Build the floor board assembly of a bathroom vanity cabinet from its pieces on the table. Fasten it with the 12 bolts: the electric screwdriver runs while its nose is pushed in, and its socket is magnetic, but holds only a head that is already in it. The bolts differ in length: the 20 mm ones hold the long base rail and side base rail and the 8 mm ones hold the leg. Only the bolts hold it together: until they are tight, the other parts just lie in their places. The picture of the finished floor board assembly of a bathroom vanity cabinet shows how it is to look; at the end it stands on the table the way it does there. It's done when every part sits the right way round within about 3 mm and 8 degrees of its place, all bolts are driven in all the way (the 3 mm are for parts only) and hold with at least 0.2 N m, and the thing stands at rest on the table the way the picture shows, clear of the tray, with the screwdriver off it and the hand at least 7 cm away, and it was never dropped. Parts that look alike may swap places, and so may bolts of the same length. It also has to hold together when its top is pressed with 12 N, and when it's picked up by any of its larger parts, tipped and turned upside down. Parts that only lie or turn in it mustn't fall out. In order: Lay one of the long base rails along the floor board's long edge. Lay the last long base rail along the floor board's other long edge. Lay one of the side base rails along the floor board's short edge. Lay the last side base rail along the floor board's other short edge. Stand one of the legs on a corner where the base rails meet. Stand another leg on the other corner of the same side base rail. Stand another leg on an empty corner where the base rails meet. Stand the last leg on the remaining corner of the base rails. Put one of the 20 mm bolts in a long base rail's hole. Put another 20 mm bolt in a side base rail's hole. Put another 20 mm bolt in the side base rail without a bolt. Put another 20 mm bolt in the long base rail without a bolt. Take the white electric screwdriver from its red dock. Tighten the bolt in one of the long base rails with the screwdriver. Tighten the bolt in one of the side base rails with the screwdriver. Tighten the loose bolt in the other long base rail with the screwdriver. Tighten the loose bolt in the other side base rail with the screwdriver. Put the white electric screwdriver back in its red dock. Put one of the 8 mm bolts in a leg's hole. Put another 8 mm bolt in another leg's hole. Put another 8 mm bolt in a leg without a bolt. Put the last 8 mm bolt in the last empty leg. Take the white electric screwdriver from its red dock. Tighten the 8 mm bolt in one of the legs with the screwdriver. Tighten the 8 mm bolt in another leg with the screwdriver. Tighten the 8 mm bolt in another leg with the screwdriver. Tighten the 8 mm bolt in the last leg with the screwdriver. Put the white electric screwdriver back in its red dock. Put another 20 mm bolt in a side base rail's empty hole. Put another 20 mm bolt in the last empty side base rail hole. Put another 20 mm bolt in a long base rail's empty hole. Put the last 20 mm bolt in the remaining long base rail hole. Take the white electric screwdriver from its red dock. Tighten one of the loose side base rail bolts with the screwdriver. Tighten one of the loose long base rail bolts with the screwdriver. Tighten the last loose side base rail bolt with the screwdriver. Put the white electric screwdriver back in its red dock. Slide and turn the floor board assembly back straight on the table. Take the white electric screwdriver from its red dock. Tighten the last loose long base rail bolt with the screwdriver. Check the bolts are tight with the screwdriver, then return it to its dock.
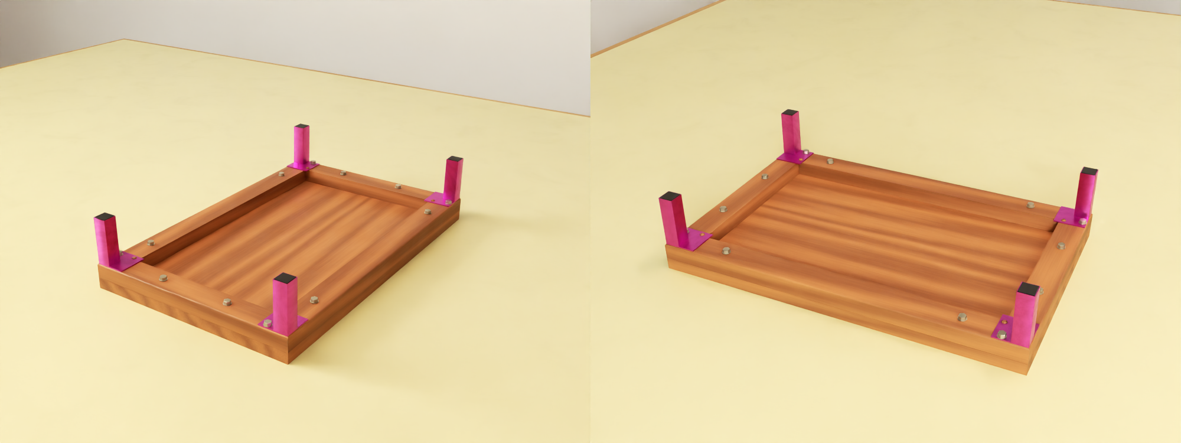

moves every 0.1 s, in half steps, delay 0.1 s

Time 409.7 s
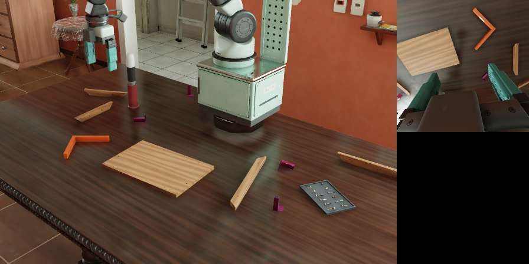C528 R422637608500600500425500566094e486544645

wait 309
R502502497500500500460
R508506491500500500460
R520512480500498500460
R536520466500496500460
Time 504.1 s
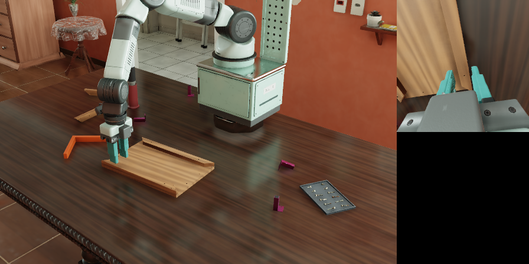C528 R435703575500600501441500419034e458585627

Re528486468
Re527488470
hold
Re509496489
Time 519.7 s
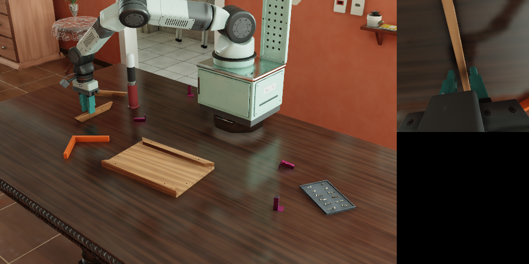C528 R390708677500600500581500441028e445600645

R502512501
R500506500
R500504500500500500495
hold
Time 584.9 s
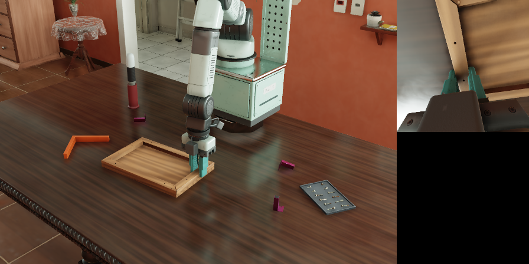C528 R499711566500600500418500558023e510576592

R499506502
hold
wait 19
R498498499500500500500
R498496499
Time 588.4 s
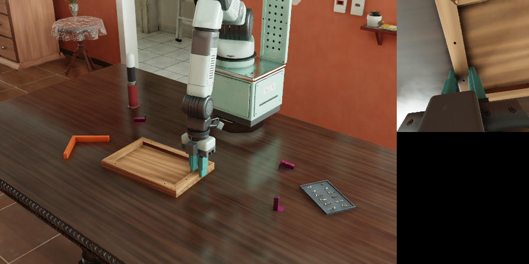C528 R498711566500600500419500558023e509576592

R500502500
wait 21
R500502500
hold
R497504501
hold
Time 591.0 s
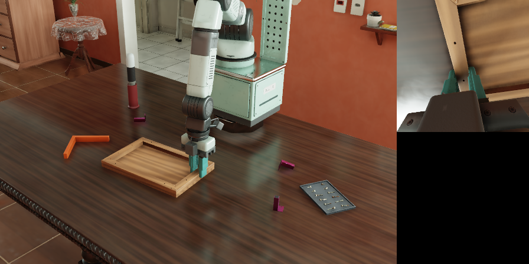C528 R498711566501600501419500558023e509577592

hold
R497504501
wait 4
R497504501499500502514
R500502500499500502511
R500500500
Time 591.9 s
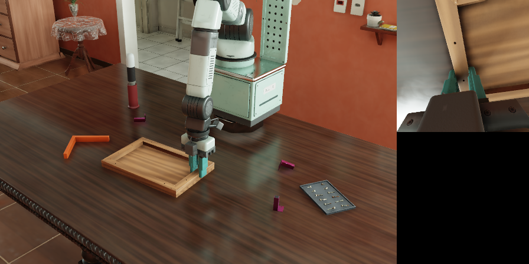C528 R498711566501600500419501558023e509577592

hold
hold
hold
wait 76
R500494500
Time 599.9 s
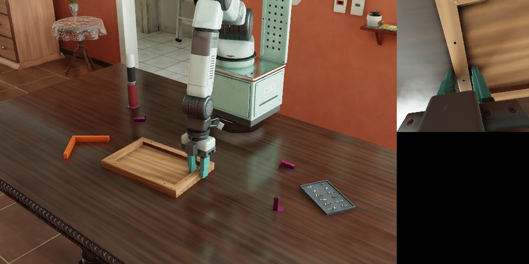C528 R498711566500600500419500558034e509576592

R502484501
R506474499
R510470499502502501500
R507480500503504499500
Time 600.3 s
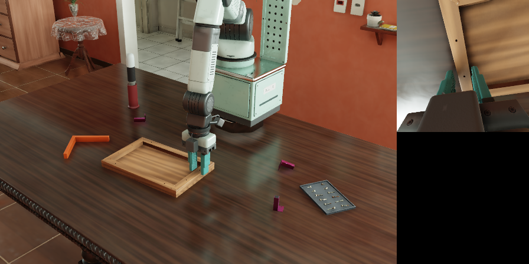C528 R499708566500600500419500559034e510574593

R503492499
R503498499502502501506e493500503
R520492499503506502500
R538486496508514503500
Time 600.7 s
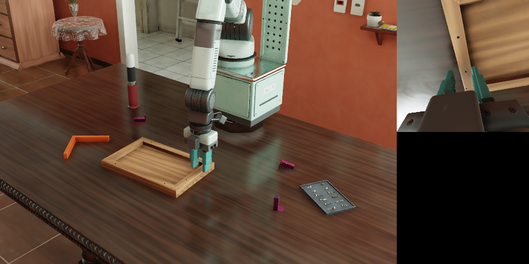C528 R500706566500600501420499560039e512572594

R562492493513522506500
R575502492516526508500
R582508496517528511500
R577510503515530514500
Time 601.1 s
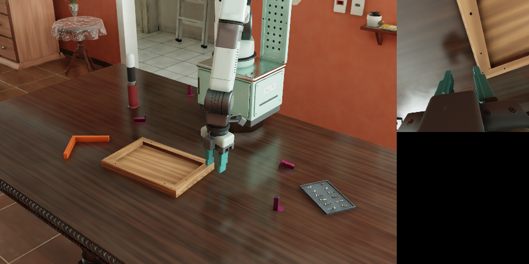C528 R513705565496599511431490572040e526572591

R578508505512530518500
R579506506511528519500
R572504507509528523500
R570504510507528526500
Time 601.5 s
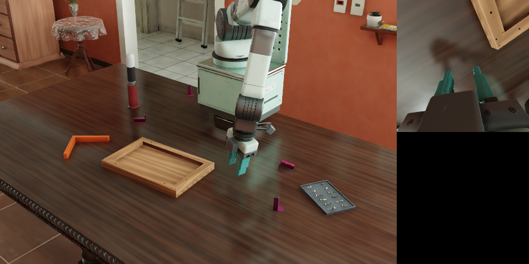C528 R530706565487597521450475583040e548577590

R566502509504526527500
R564502511501524527500
R562500512499524528500
R561496513496522528500
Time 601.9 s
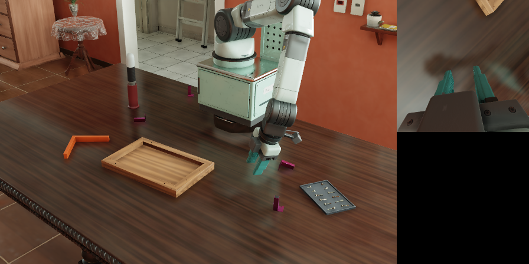C528 R543706567474593527472466590040e570584595

R558494514492522531500
R554496516489520531500
R556496517488520530500
R554492516484518528500
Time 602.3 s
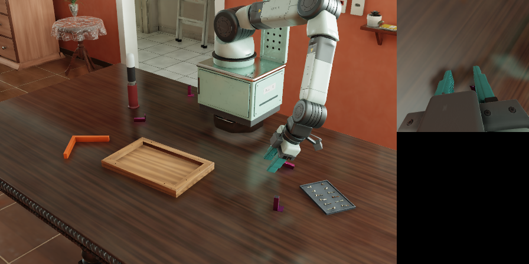C528 R555705570458587527494468594040e588590604

R553492518483516527500
R551492517483516527500
R548492517481516526500
R547490516479514525500
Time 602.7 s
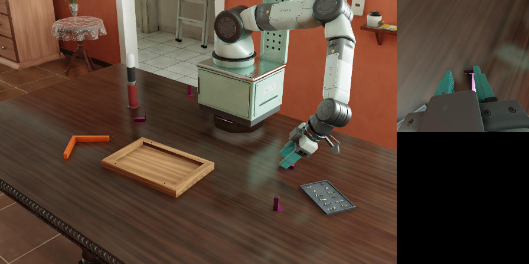C528 R566704574445580522511480597040e602597615

R542490516479512522500
R537490512480510520500
R525492509486506515500e517512528
R517494506492504509500
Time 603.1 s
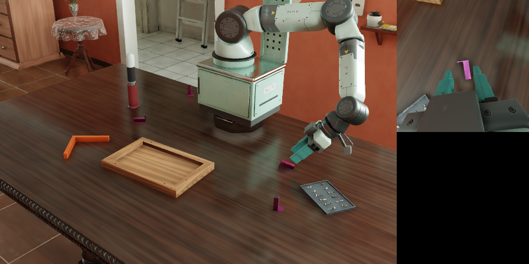C528 R575702577435574516521497598040e610602626

hold
R502500501499500502500
hold
hold
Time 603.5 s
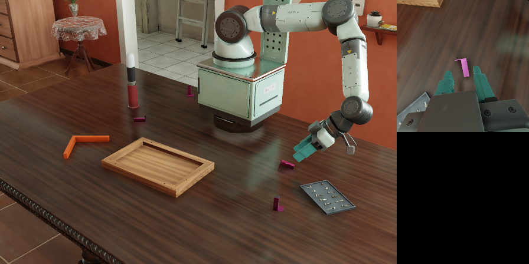C528 R576701577433573514522501598040e612603628

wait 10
R500500500500500500488
R500502500
R497508501
R493516503
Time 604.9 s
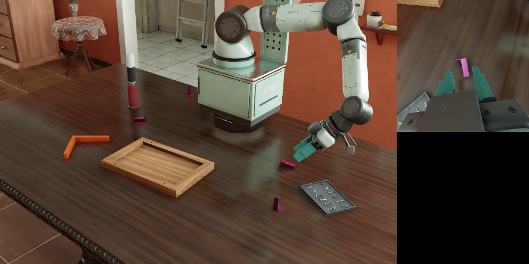C528 R576701577433573514522500598030e612603629

R490524505
R487532508500498500500
R486536510
R488530507500498500500
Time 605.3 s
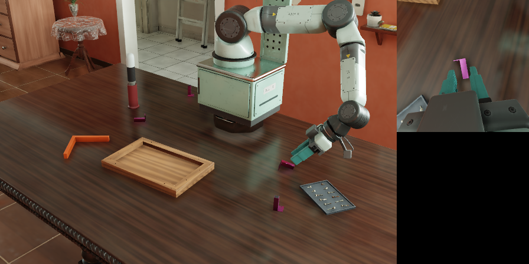C528 R575706578433573514521500598028e612606628

R491524503
R492518502
R494510501
R497504501
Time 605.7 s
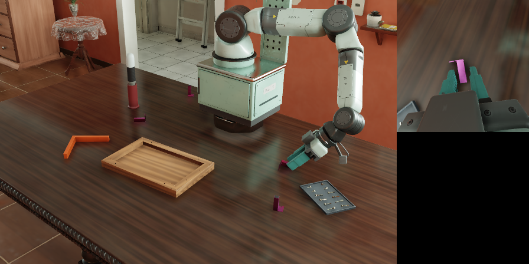C528 R572711579432572514520500598028e612610627

R500502500
R500502500500500500472
R500500500
hold
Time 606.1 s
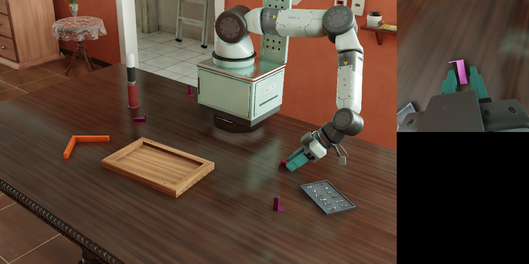C528 R572712579433573514520500598024e612610627

hold
hold
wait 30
R500492500
R501480498
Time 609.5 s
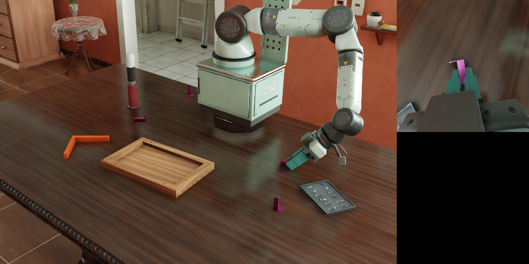C528 R572712579433573514520500598012e612610627

R497462498499500497500
R488448497501500496500
R470440495499502490500
R449440490497504483500
